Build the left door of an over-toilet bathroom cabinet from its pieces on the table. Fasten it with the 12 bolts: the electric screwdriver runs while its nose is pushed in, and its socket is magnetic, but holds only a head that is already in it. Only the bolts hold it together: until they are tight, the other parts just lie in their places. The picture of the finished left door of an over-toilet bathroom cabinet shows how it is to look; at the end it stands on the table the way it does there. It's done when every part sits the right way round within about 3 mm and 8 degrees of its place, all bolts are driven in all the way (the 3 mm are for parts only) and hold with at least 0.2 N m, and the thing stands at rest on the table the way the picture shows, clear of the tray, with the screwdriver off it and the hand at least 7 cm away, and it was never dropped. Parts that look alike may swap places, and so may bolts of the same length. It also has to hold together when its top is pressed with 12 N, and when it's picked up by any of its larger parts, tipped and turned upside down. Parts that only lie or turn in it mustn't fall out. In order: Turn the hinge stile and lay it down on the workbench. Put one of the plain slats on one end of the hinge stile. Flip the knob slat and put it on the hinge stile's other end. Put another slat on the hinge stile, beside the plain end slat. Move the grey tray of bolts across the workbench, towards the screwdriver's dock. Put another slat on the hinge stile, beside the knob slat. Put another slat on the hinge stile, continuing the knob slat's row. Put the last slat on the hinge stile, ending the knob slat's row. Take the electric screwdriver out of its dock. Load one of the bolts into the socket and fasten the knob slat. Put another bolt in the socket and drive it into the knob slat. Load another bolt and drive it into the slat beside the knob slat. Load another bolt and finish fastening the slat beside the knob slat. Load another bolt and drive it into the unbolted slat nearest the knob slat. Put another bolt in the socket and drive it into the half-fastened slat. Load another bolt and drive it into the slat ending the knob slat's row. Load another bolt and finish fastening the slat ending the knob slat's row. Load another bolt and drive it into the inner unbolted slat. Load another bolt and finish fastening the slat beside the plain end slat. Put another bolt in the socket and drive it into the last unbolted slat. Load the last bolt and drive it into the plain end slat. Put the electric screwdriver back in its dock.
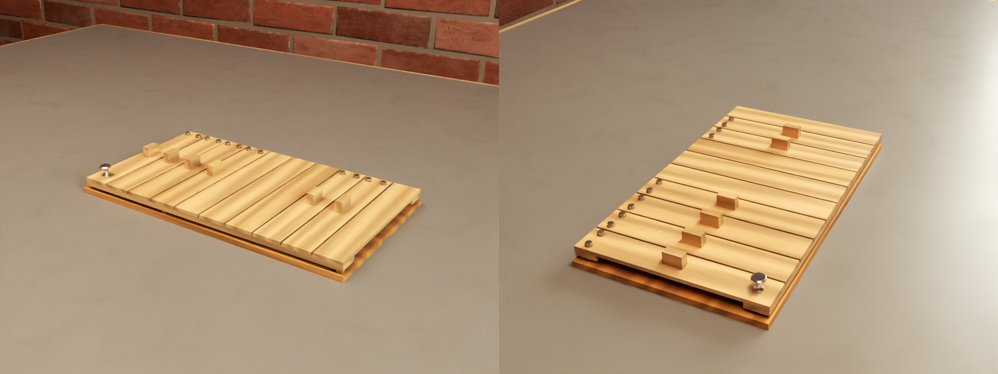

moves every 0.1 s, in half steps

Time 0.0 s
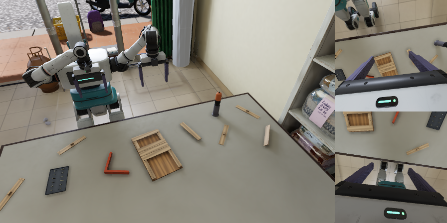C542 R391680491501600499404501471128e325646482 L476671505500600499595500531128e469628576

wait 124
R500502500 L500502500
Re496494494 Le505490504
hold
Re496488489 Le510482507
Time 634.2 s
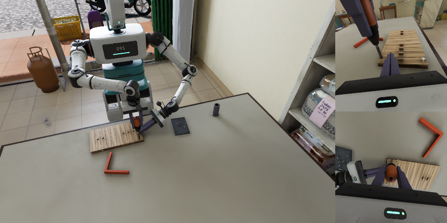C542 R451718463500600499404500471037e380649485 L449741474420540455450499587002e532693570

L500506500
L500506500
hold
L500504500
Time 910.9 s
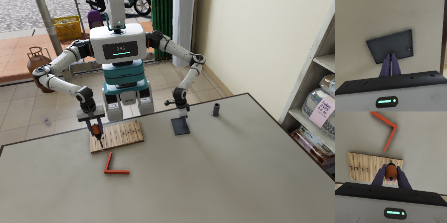C542 R399715447501600499404501471037e335647487 L521748494514599501491500600005e543669561

hold
hold
L501502498499500502500
L503504499
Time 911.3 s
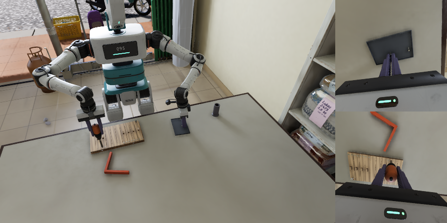C542 R399715447501600499404501471037e335647487 L520748494509600500491501600005e544669562

L504502501
hold
hold
L502502501501500498495
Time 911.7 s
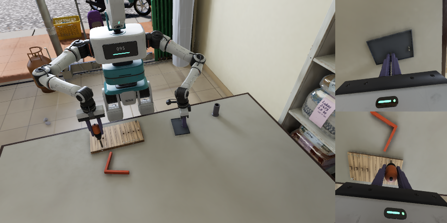C542 R399715447501600499404501471037e335647487 L521748494509600500490501600005e544669562

hold
hold
hold
hold
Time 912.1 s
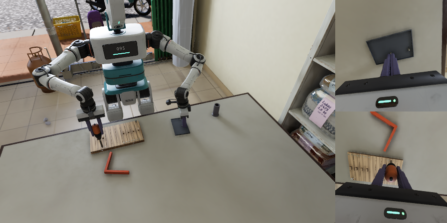C542 R399715447501600499404501471037e335647487 L521748494510600500491500600001e544669562

hold
hold
hold
hold
hold
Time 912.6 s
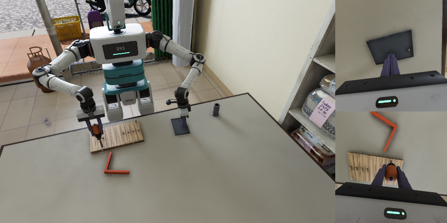C542 R399715447501600499404501471037e335647487 L521748494510600500491500600001e544669562

hold
hold
hold
hold
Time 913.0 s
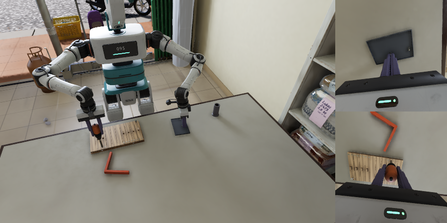C542 R399715447501600499404501471037e335647487 L521748494510600500491501600001e544669562

hold
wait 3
R501500498 L499496502
R501504498 L499490502
R500506500 L500478500
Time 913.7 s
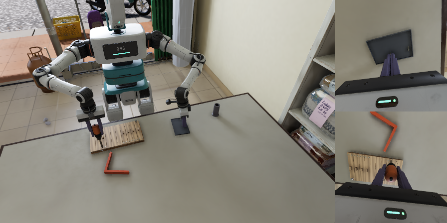C542 R399715447501600499404501471037e335647486 L521747494510600500491500600002e544669562

R499506502 L498468499499500502500
R500506500 L489462496500500504500
R500508500 L477464493499498508500
R498510499 L454472486497498514500
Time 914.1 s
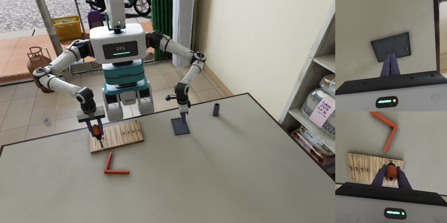C542 R399716447501600499404501471037e335647486 L518739493506600500490501599002e545667562

R498510499 L435478480496498520500
L418484474495498528500
L409492470494496532500
R499508502 L407494469494496532500
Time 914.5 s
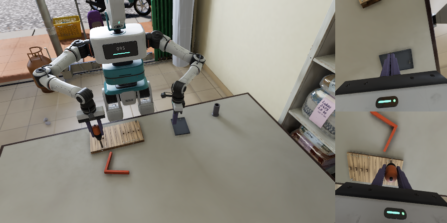C542 R399716447501600499404501471037e335648487 L501736488487599496487502599002e542669559

L404492470494498532500
L406492471492496531500
R498510499 L407494469492496531500
L407494469494498532500
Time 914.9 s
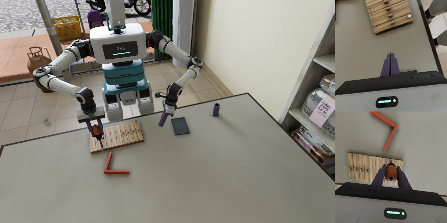C542 R399717447501600499404501471037e335648487 L481734482465593491484504599002e538674555

L407492467496496533500
L407492469494496532500
L406492471494498532500
L409494474494498532500
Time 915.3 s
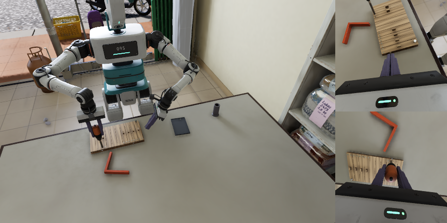C542 R399717447501600499404501471037e335648487 L460732475443581486481503598002e532680551

R500510500 L408496476496496533500
L406496476496496533500
L408494472494498532500
L410492471494498532500
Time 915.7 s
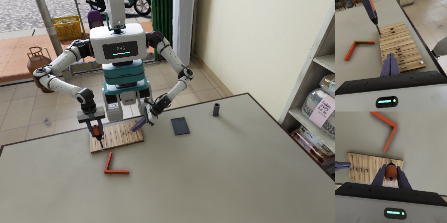C542 R399717447501600499404501471037e335648486 L439731470426564483479502598002e523689548

L410492473496496531500
L410494473497496529500
L413500474496498526500
R498510499 L419508476496498520500
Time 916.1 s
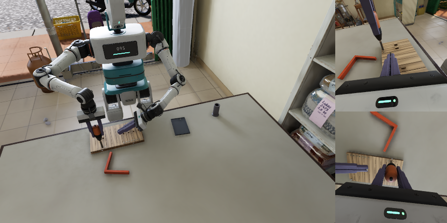C542 R399717447501600499404501471037e335648486 L420730464413546480478500597002e510696545

L426514479497498514500
L432520481
L438524482499500502500
L446526485
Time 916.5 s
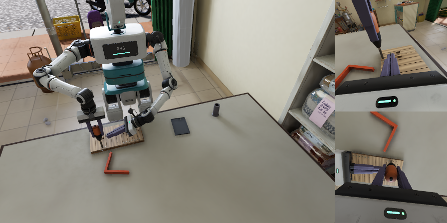C542 R399717447501600499404501471037e335648487 L404734460410539480477499597002e496699541

R500510500 L455526489
L469524492
R498510499 L480520496
L492514499
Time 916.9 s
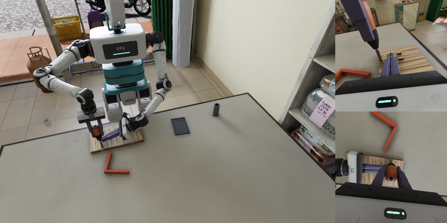C542 R399717447501600499404501471037e335648486 L397739458410540479477499597002e488699538

L498508499
hold
L501502498
hold
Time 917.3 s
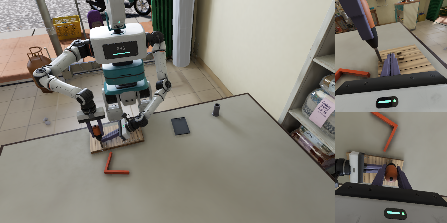C542 R399717447501600499404501471037e335648487 L396740458411540479477500597002e488699538

hold
hold
hold
hold
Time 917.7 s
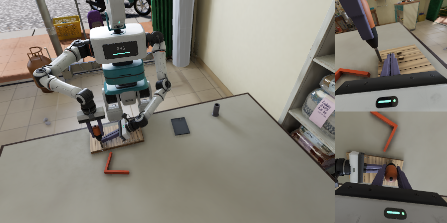C542 R399717447501600499404501471037e335648487 L396740458411540479477499597002e488699538

hold
L500502500
L500504500
L500506500
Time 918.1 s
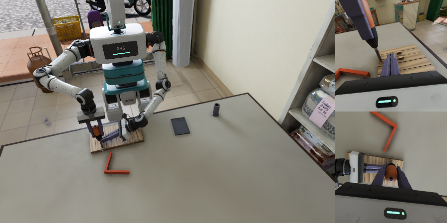C542 R399717447501600499404501471037e335648487 L396740458411540479477500597002e488699538

L500508500
hold
L500504500
hold
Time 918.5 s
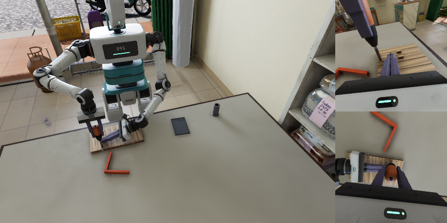C542 R399717447501600499404501471037e335648487 L397741458411540479477500597002e487700538

hold
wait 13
R500506500
R500502500
R497498501
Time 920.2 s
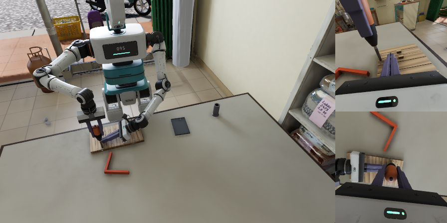C542 R399717447501600499404501471037e335648487 L397741458410539479477500597002e487700539

R497492501
R498484499
R498470499
R499454497 L500504500
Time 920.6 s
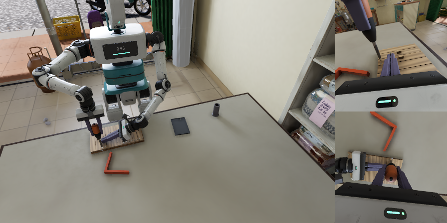C542 R399713447501600499404500471037e334647487 L397741458410539479477499597002e487700539

R503444499 L500502500
R513440505500498500500 L500498500
R526442515500496500500e515468495 L504492500500498500500
R547456527500492500500 L519484506499496502500e527506513
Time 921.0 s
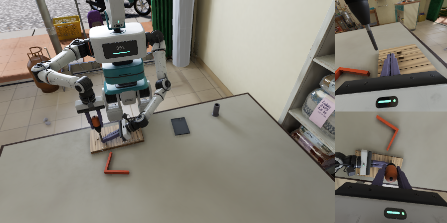C542 R403700449501600499405501469037e336641486 L397740458411539478476499597002e487699539

R566472535500488500500e541484488 L538482513499494502500
R576486541502488501500 L562490518498490506500e565528543
R582486543501488498500e556486490 L581488519497488507500
R580492547500486500500 L590496527499486508500
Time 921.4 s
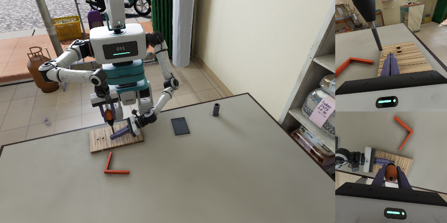C542 R417698457501600500408501461037e347639483 L410738461411537472469500595002e501703548

R581484545498486499500 L592490528496486509500
R582490548500486500500 L591496530496486509500
R582490543501486498500 L590496527496486509500
R571492537501488498500 L588498527496486509500
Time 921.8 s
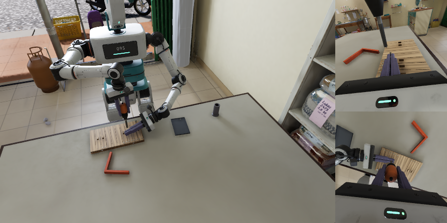C542 R435696467501600500413500451037e362637483 L430737468413530461459500591002e514706564

R559492530501492498500 L583498524496486509500
R541492521500494500500 L565496520498490506500
R525494512 L546494514499494504500
R510498506 L522494509
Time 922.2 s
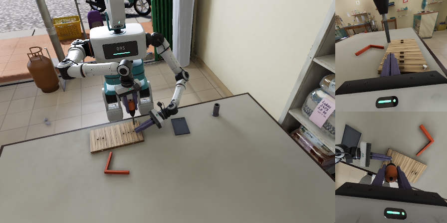C542 R445694472501600500415500447037e371636483 L445736472415526453452499587002e520706575

R505498504 L507494505499498502500
hold
hold
hold
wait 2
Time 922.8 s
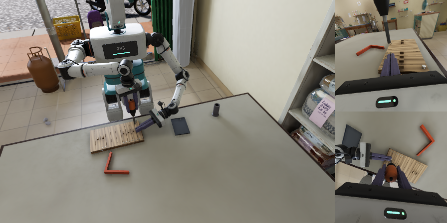C542 R446694472501600500415501447037e372636484 L446735473416525452451499587002e521706576

hold
hold
hold
hold
hold
hold
hold
hold
R500498500
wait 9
R500506500
R500516500
R499528497
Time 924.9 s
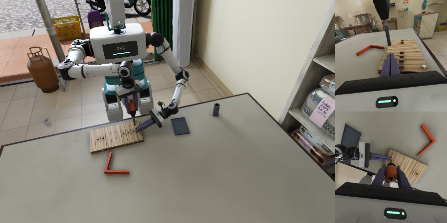C542 R446697472501600500415501447037e372637483 L446735473416525452451499587002e521706576

R497536497
R498530499
R499520502
R502510501 L500498500
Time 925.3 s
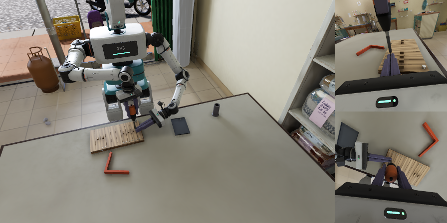C542 R446703472501600500415501447037e371640483 L446735473416525453451499587002e521706576

R502506501
hold
hold
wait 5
R498500499
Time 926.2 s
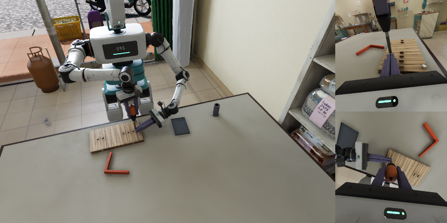C542 R446704472501600500415500447037e372640483 L446735473416525453451499587002e521706576

R496500499
R499502497
R501502498500506500500
R504502501498520499500
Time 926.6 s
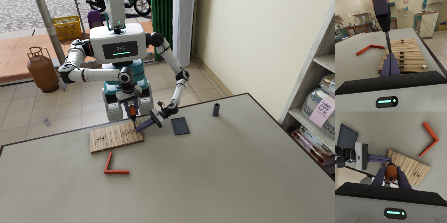C542 R446704472501600500413501451037e371641483 L446735473416525452451499587001e521706576

R503502503498530499500
R500500504500534500500
R499500504500534500500
R497500503501534498500
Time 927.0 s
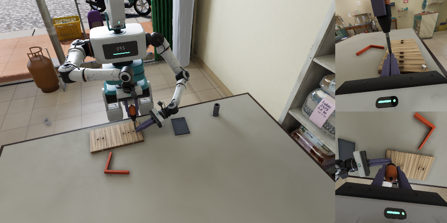C542 R446704472501600498403500474037e371640483 L446735473416525453451499587002e521706576

R497498501501534498500
R498498499502534501500
R501498498502534501500
R501500498502534501500
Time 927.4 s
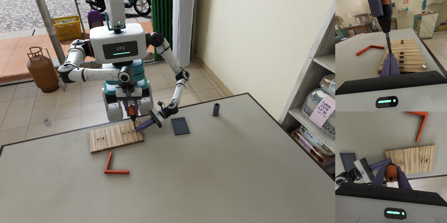C542 R445704472501600499400501501037e371640483 L446735473416525453451499587001e521706576

R501500498500534500500
R502500501500534500500
R501500503500534500500
R501498503500534500500
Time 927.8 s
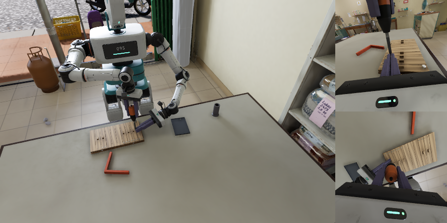C542 R445704472500600499404500527037e371640483 L446735473416525453451499587001e521706576

R499498502500534500500
R499500502500534500500
R497500501500534500500
R498500499500532500500
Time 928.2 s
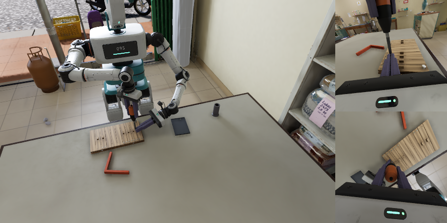C542 R445704472500600498414501551037e371640483 L446735473416525453451499587002e521706576

R500498500500528500500
R500498500500516500500
hold
hold
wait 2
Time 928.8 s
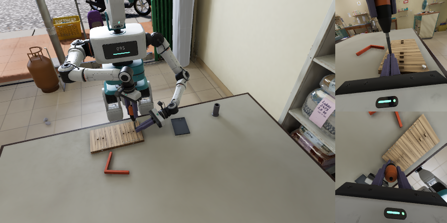C542 R445704472500600498420501559037e371640483 L446735473416525453451499587002e521706576

R500500500500498500500
R500498500500482500500
R500496500500462500500
R500496500500448500500
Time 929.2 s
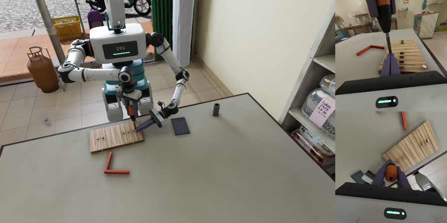C542 R445704472500600498410501543037e371640483 L446735473416525452451499587002e521706576

R502498501500442500500
R502498501500440500500
R502498501500442500500
R500498500500462500500
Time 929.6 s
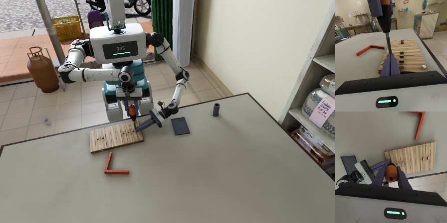C542 R446704472501600499400501501037e371641483 L446735473416525452451499587002e521706576

R500498500500486500500
hold
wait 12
L500502500500500500515
L500502500500500500508
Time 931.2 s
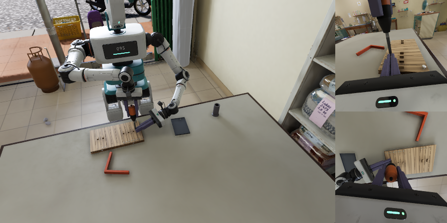C542 R445704472501600499400501498037e371641483 L446735473416525452451499587002e521706576

hold
hold
hold
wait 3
L502498501
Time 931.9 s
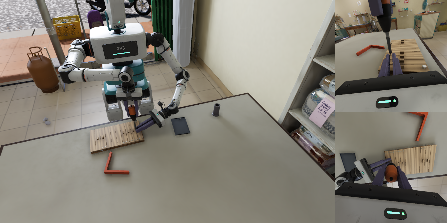C542 R446704472501600499400501498037e371641483 L446735473416525452451499587009e521706576

L507498503
R498496499 L513498510504500501500
R496496499 L523496518510498502500
R487496495500498500500 L534496522522494500500
